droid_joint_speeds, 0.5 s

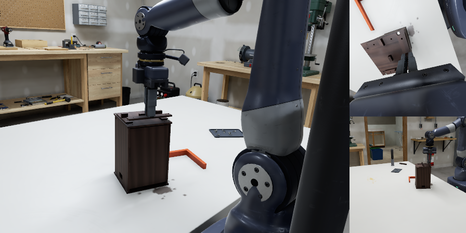R joints 3 11 93 0 76 106, 416 -19 229, -1 0 -100, -95 33 0, 7. Torso joints 405. Base. Camera -124 472 436, 65 -71 -29, -72 -69 6

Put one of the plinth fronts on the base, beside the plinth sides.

[0.00, 0.01, 0.02, 0.00, -0.03, 0.00, 1.00, 0.000, 0.000, 0.000, 0.000]
